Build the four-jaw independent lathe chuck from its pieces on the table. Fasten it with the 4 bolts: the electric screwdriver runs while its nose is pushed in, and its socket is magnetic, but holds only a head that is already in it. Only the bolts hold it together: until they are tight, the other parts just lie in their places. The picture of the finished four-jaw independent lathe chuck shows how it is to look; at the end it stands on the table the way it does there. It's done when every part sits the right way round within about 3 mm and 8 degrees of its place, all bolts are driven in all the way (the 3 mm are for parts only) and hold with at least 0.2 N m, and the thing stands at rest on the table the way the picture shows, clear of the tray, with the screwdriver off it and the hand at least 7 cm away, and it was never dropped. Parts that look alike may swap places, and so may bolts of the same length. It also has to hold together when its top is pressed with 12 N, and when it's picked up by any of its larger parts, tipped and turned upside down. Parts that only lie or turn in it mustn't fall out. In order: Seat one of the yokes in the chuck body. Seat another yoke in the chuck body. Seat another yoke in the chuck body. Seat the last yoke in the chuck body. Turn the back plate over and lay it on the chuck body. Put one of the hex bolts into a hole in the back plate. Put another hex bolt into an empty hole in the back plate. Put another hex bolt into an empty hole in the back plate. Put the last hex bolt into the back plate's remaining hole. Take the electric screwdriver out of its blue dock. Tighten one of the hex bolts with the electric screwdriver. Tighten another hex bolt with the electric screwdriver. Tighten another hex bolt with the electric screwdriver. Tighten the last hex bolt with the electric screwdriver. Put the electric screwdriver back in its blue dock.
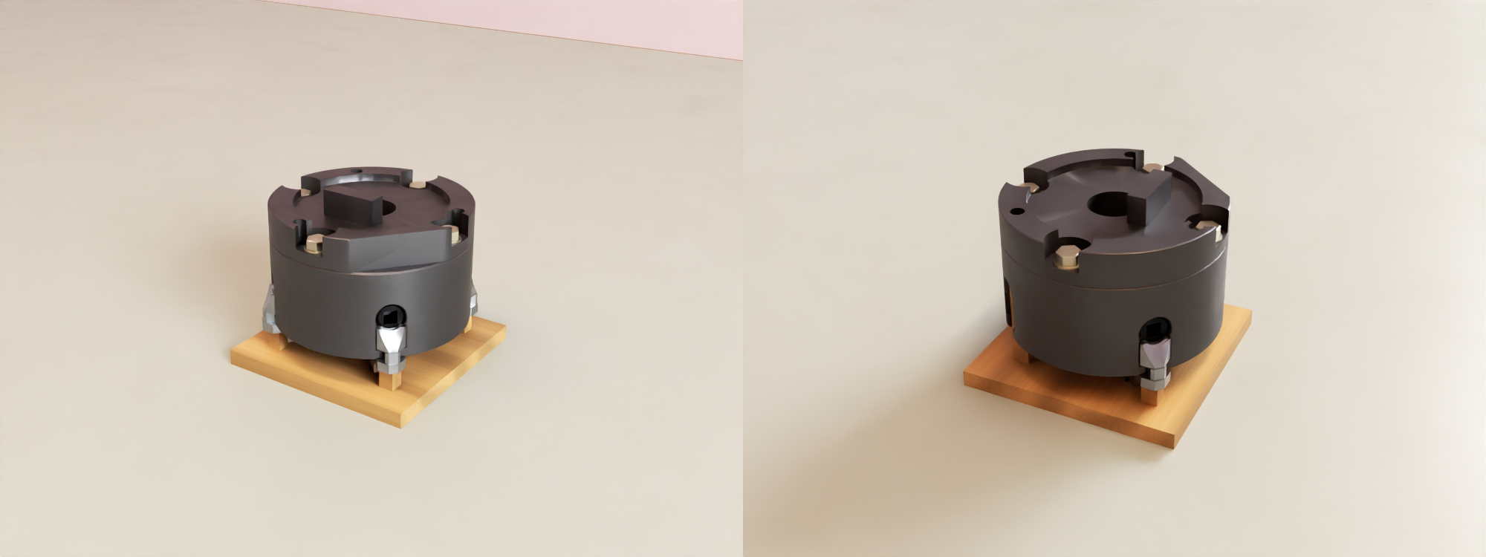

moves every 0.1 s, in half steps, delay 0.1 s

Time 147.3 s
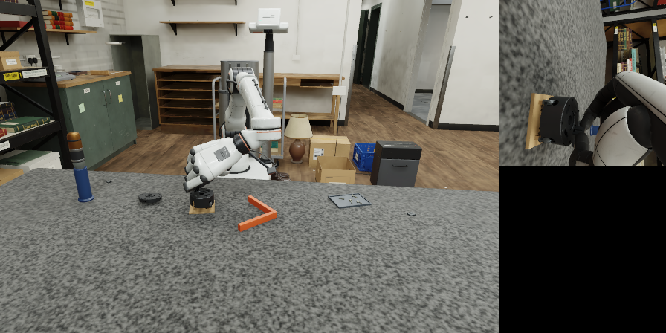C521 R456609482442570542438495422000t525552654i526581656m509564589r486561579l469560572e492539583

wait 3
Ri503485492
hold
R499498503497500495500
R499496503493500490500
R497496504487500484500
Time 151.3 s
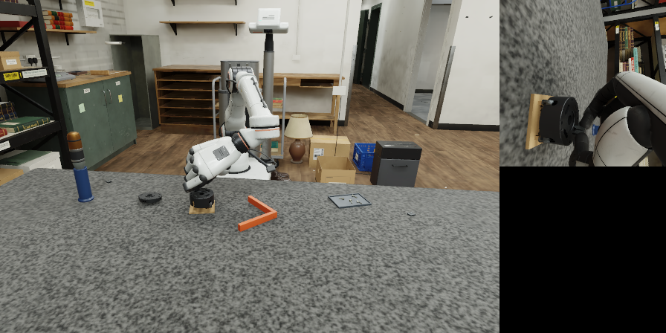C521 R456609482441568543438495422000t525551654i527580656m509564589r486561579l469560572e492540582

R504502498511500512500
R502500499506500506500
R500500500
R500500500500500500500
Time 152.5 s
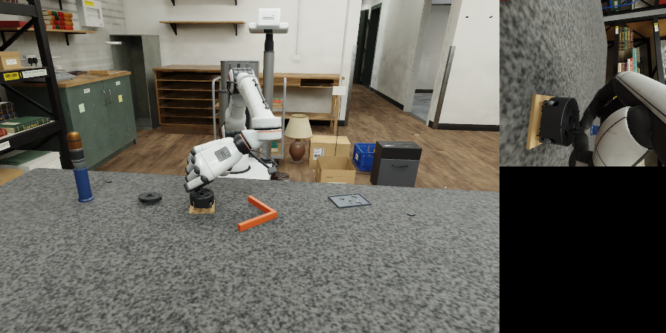C521 R457609482442570542437496422000t525551654i527580656m509564589r486561579l469560572e492540582

hold
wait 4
R497498504496500497500
R496496505492502493500
R494496506488502486500
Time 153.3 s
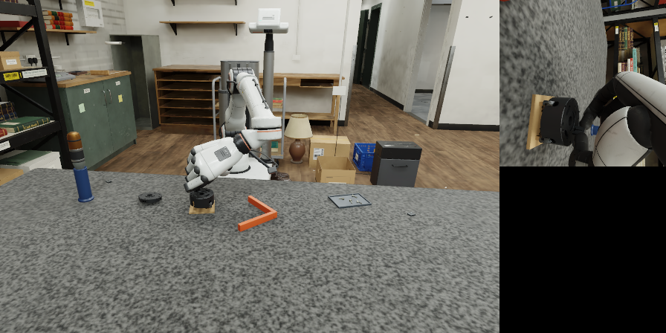C521 R457609482443571541437495422000t526551654i527580656m509564589r486561579l469560572e491538584

R492494506485500481500
R492494506482500478500
R492496506479500477500
R494498506480500479500
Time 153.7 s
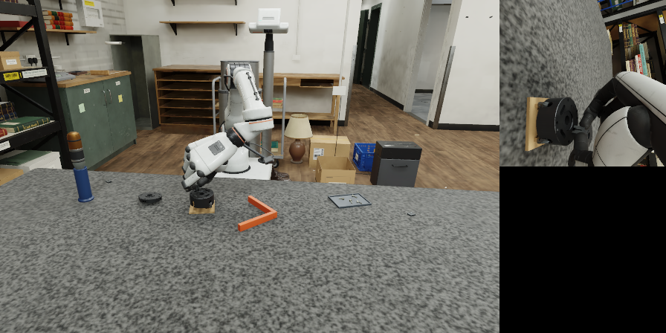C521 R456609482455583533436496423000t526551654i527580656m509564589r486561579l469560572e488533591

R497498504484500483500
R498498501491500491500
R499498503
R499496503499500498500
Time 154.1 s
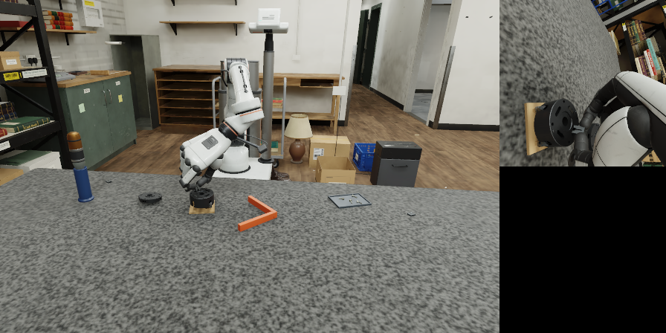C521 R456609482463589525436495424000t526551654i527580656m509564589r486561579l469560572e486531596

Ri502487493
hold
hold
R498500501
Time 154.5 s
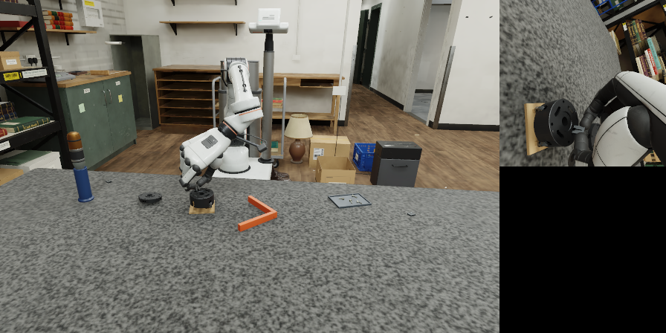C521 R456609482464590525436495424000t526551654i526580656m509564589r486561579l469560572e486530596

R498502501
R497502504
R498502505
R498502505t502514494
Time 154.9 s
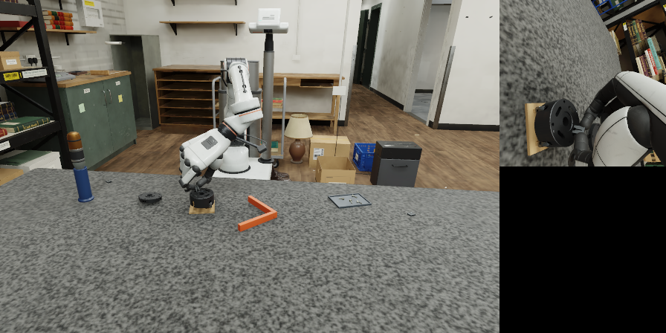C521 R456610483464590525436495424000t526551654i526580656m509564589r486561579l469560572e486530596

R497502504
R496502502
R494502501
R495502503
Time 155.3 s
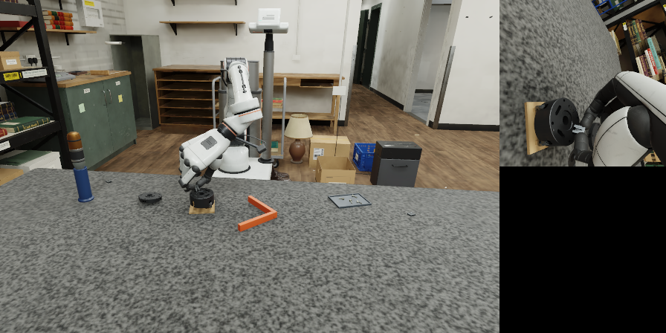C521 R456610483464590525436495424000t525551654i526580656m509564589r486561579l469560572e486530596

hold
R498500505501500502500
R501500506505500504500
R502502504507500510500
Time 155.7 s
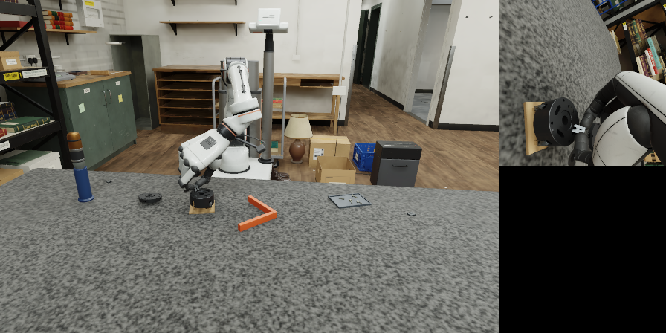C521 R455610483463589526436495424000t526551654i526580656m509564589r486561579l469560572e486531596

R500502500513500516500
R501502497517500518500t502514494
R503502496519500519500
R503502496520500521500
